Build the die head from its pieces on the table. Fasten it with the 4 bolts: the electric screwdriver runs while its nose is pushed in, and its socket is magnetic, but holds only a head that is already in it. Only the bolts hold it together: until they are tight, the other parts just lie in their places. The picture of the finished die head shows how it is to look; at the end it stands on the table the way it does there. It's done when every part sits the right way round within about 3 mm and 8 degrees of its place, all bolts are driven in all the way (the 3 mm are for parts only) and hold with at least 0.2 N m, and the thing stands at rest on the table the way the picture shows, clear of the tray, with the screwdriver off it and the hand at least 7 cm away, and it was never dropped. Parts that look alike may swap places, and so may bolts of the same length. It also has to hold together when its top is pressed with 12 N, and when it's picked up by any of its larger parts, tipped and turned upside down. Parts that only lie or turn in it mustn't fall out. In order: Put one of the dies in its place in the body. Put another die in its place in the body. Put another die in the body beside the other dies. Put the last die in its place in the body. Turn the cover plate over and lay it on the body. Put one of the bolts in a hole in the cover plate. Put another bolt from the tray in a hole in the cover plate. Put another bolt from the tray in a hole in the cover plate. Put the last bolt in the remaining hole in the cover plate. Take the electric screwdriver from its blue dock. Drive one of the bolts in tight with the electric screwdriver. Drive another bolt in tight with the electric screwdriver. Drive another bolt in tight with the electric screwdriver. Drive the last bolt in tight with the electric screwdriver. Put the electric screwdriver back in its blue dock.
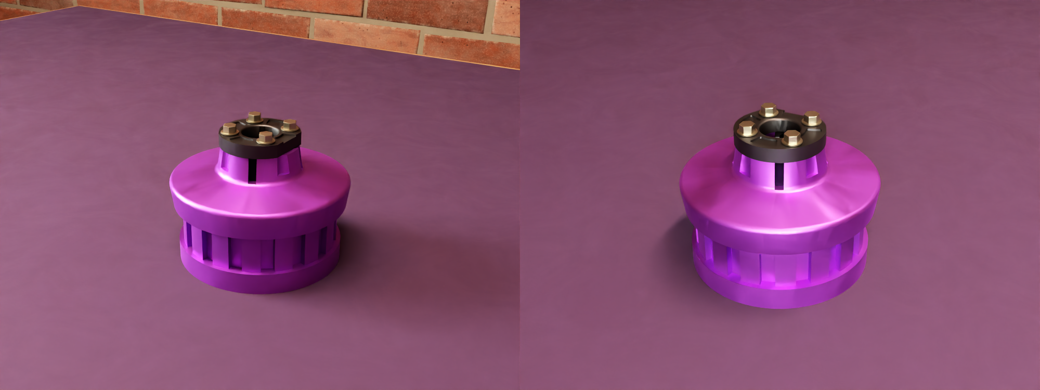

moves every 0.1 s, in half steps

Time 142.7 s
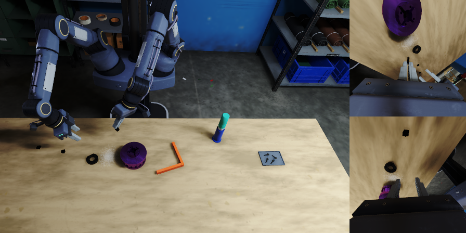C551 R408718394530594517468494594040e395624452 L451710401458588478457460419003e495610473

R395548483481520545500 L517508472540438480500e398538492
R409552487482516538500 L514508474536436477500
R429556491485512530500 L514506476532436477500
R455558493491508521500 L518506475528438476500
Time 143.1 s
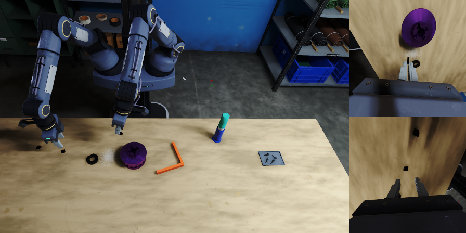C551 R389729391505600503480499598040e398624452 L454712396480597489494488401003e476619471

R479554495494504513500 L520510477522440475500
R492542497 L519520483518448479500
R498526500 L514528488513458482500
R502510500 L511536492506474489500
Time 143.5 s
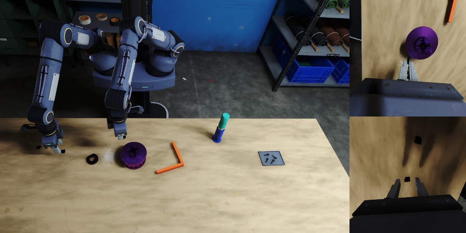C551 R386738390500600500482500598040e399628448 L457715391498600499530500405003e468631466

L507540497503486494500
L504532501500494498500
R502498502 L502522500
hold
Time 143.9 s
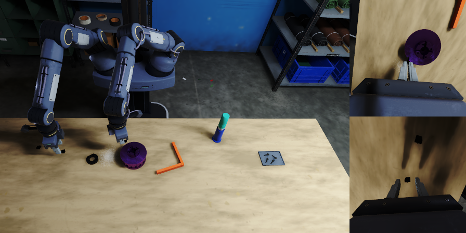C551 R386739389500600500482500598040e399628448 L458722391501600500536500407003e466635464

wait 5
L502500502
hold
hold
L502498502
hold
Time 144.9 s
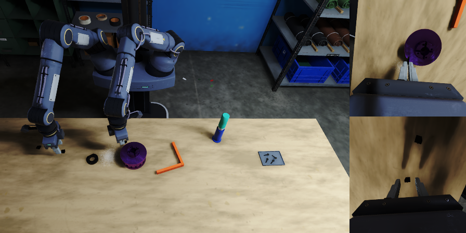C551 R386739389500600500482500598040e399628448 L458723391501600500536500407003e466635463

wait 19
L502498500
L501498494
L501498484
L501500470
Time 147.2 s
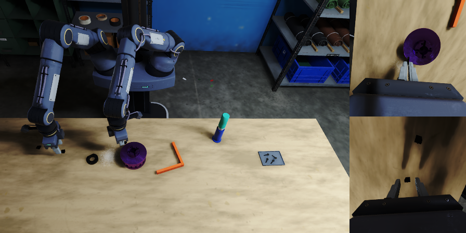C551 R386739389500600500482500598040e399628448 L458723389501600500536500407003e466637462

L500502464
L502506464
L501508468
L502510476
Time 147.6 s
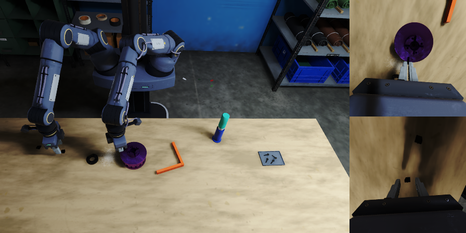C551 R386739389500600500482500598040e399628448 L458724381501600500536500407003e469644456

L502510486
L503508494
L504506499
hold
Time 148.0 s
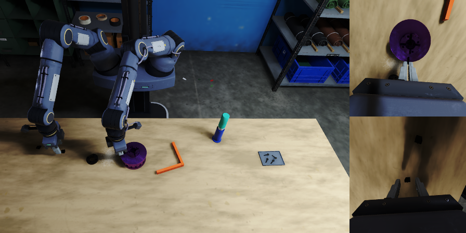C551 R386739389500600500482500598040e399628448 L458726379501600500536500407003e470646454

hold
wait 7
L504502501
L504504501
L506506503
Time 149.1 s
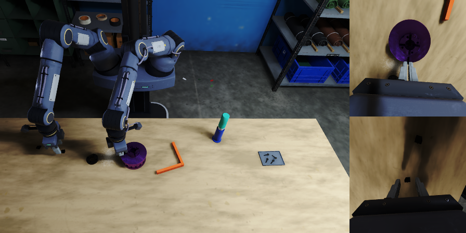C551 R386739389500600500482500598040e399628448 L459727379501600500536500407003e470647454

L508504503
L510504504
L510502504
L511500506
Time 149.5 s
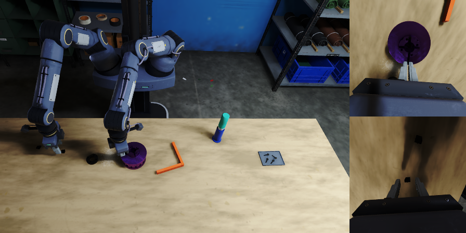C551 R386739389500600500482500598040e399628448 L460728379501600500536500407003e470647454

L511498506
L512500504
L512500504
hold
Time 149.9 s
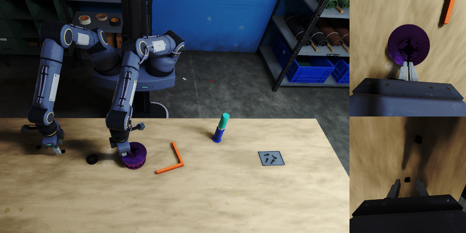C551 R386739389500600500482500598040e399628448 L462728379500600500536500407003e471645454

L508502503
hold
hold
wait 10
L502502500
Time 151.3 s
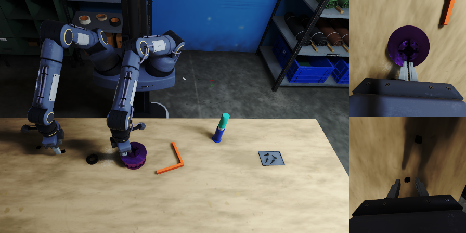C551 R386739389500600500482500598040e399629448 L462728380500600500536500407003e471645454

L500502500
L496502499
L492500497
L489500494
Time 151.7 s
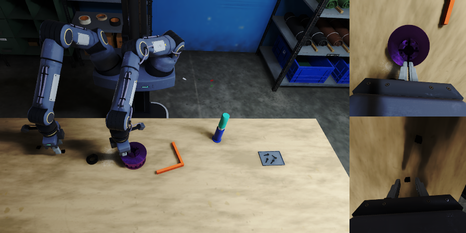C551 R386739389500600500482500598040e399629448 L461728379501600500536500407003e470646454

L489498494
L490492496
L492486501
L494480509
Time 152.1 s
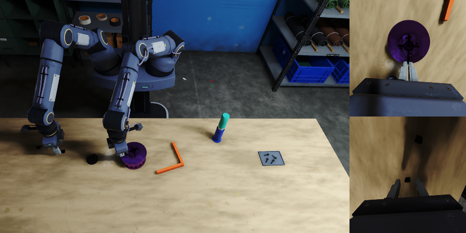C551 R386739389500600500482500598040e399628448 L459727378501600500536500407003e470647453

L495478519
L497480534
L497486542e481468531
L499490544
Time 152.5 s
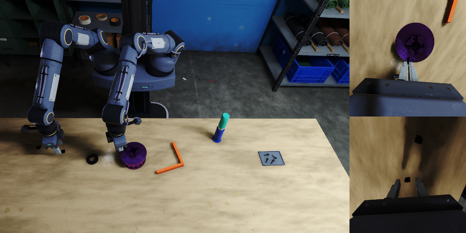C551 R386739389500600500482500598040e399628448 L458723384500600500536499407003e468641458

L500494538
L501496531
L503500521
hold
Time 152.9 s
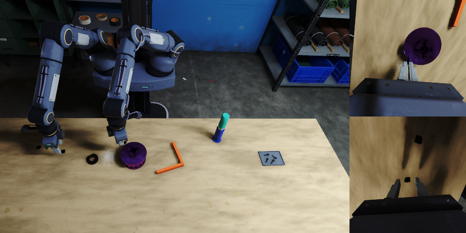C551 R386739389500600500482500598040e399629448 L458723390501600500536500407003e466636463

L501498504
hold
L502498502
hold
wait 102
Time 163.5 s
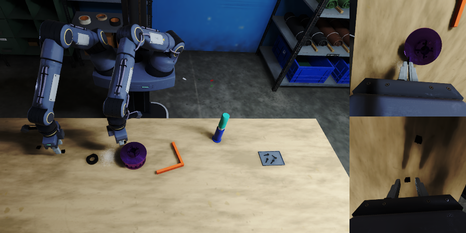C551 R386739389500600500482500598040e399629448 L458723390501600500536500407003e466636463

L503498496
L502498488
L504500474
L506500464
